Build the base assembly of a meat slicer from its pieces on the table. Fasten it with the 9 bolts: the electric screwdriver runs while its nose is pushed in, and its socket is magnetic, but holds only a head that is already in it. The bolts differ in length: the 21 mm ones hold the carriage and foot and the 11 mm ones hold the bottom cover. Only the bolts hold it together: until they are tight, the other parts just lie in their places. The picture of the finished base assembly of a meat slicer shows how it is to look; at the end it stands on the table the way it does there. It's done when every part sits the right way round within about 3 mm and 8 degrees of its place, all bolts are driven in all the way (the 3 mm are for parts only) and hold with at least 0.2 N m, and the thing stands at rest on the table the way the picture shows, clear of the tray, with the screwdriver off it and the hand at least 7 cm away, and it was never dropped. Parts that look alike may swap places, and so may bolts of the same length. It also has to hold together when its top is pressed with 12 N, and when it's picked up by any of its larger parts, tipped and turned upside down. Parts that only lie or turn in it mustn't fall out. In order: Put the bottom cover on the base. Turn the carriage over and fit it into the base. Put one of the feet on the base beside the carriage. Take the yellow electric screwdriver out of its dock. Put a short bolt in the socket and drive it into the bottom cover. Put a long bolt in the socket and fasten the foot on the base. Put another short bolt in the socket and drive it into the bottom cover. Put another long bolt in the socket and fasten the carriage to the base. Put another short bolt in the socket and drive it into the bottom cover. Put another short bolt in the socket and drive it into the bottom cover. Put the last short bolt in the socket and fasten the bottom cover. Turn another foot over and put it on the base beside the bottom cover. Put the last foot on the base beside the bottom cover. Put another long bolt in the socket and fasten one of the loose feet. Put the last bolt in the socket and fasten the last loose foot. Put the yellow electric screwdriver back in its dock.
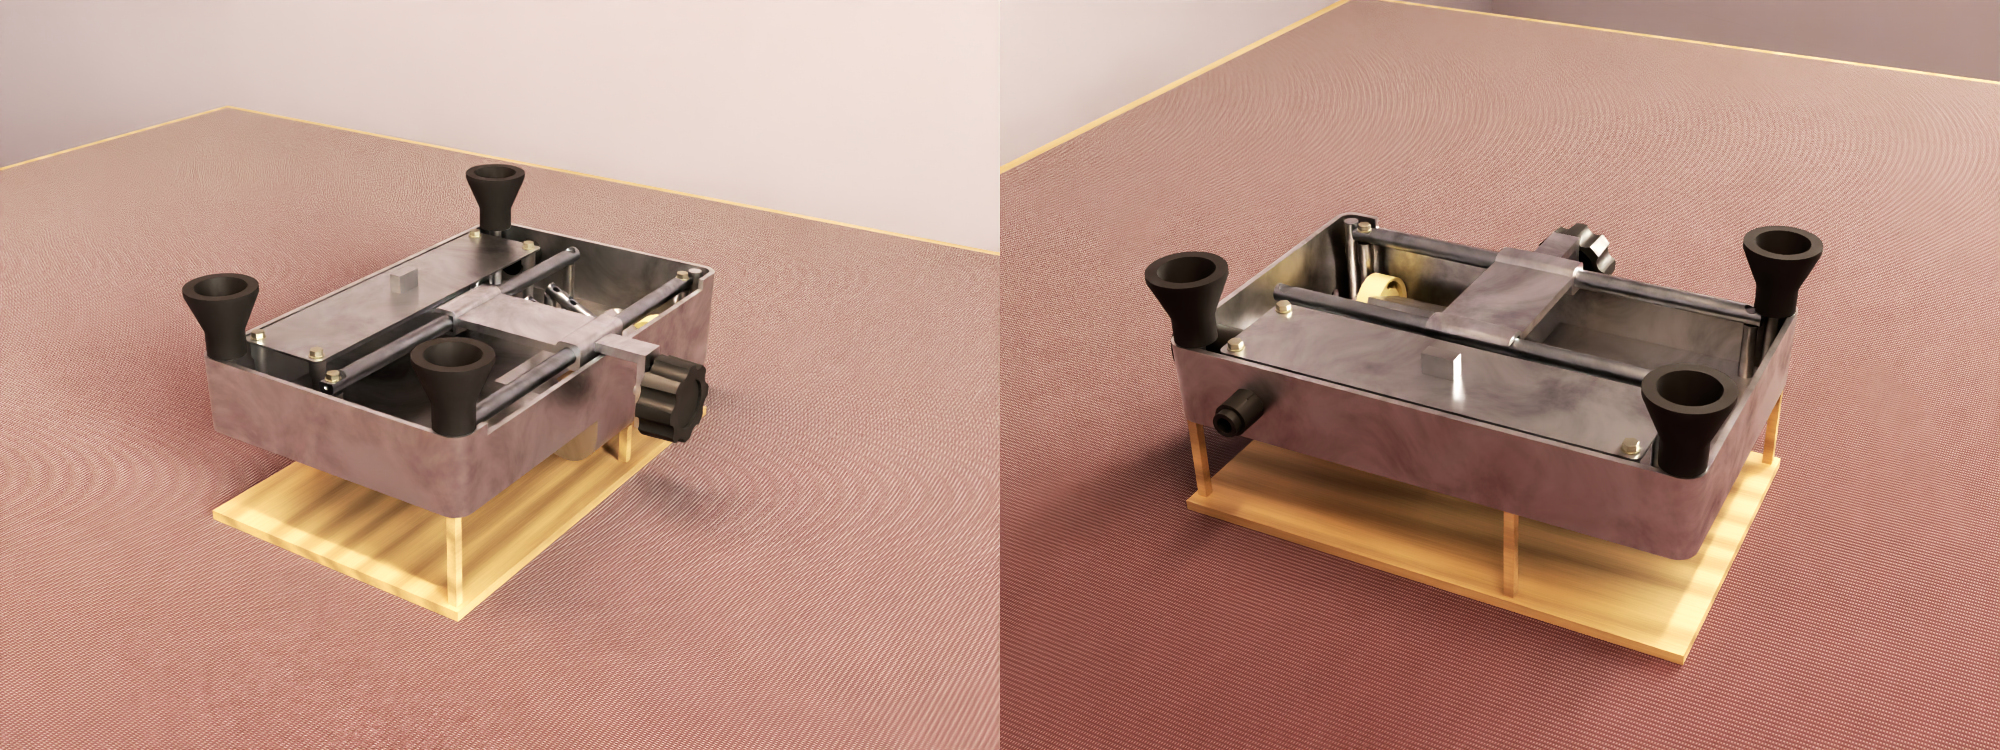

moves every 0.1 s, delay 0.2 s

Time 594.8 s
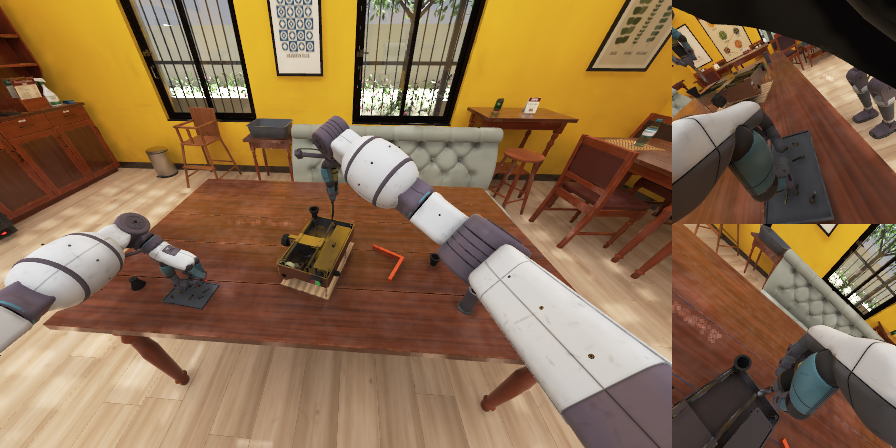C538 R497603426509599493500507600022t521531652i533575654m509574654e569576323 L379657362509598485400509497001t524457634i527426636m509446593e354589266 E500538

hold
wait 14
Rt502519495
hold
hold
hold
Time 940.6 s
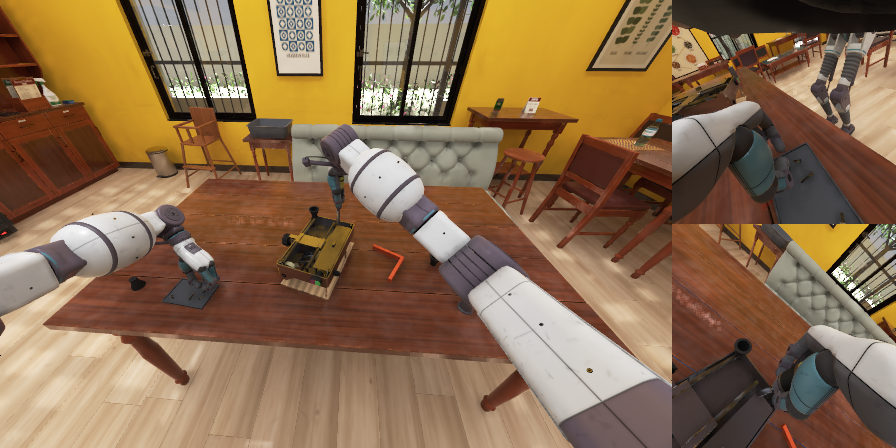C538 R502608421509599491500510600022t521531652i533575654m508574654e571586319 L389657361500596473405508529002t524458633i527426636m509445592e359572284 E500538

R500499497502500500500
R500500498
R500500498501500500500
hold
hold
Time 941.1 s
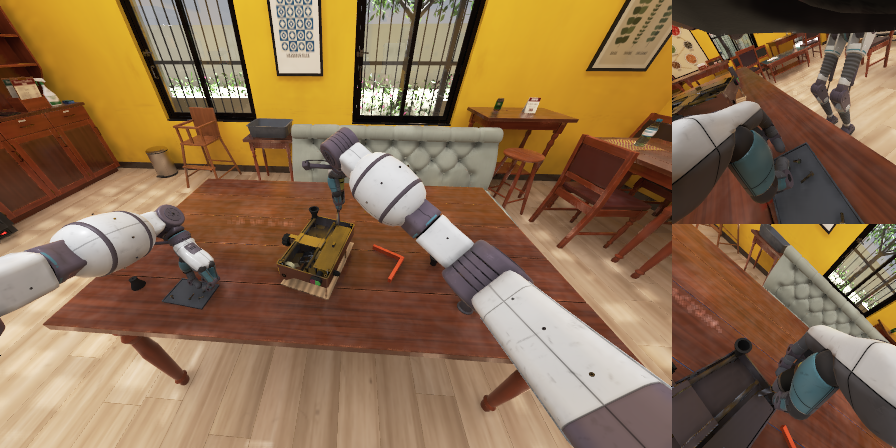C538 R502609420509599494500506600022t521531652i533575654m508574654e573588317 L389657361500596473405508529002t524458633i527426636m509445592e359572284 E500538

R500499500
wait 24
Rm500494497
hold
hold
hold
hold
hold
hold
hold
hold
hold
hold
hold
hold
hold
hold
hold
hold
hold
hold
hold
hold
hold
hold
hold
R501499500
R502500500
R503501500
R502502499
R502502499
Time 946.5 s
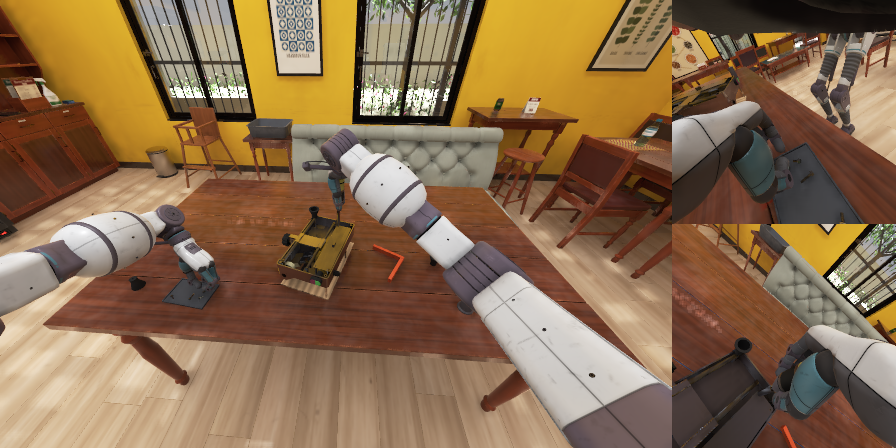C538 R503609420509599494500506600022t521531652i533575654m508574654e574589317 L389657361500596473405508529002t524458633i527426636m509445592e359572284 E500538

R501503500
R501504500
hold
R502504500
hold
